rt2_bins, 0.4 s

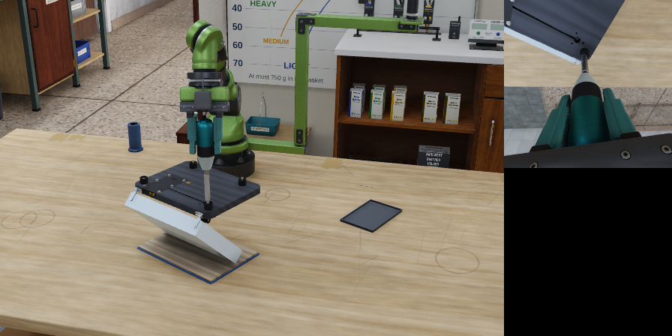R 576 138 309, 28 7 -96, -23 97 0, 39. Camera 1824 575 840, -88 -24 -40, -26 97 -1

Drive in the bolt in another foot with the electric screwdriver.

0 128 128 123 128 128 128 175
